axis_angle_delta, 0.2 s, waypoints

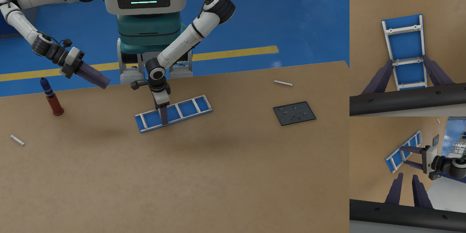R 412 -157 954, 22 79 -57, 15 55 82, 24. L 440 46 785, 0 0 -100, -95 -33 0, 77. Base. Camera 1350 150 1920, -62 -3 -78, 1 100 -5

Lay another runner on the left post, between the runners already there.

right position: 0.0 0.0 0.0; rotation: -0.21 0.24 -0.95 0.1
left position: 0.0 -0.1 -0.1; rotation: -0.93 -0.20 -0.31 0.1; gripper: 7.3
base: 0.0 0.0 0.0
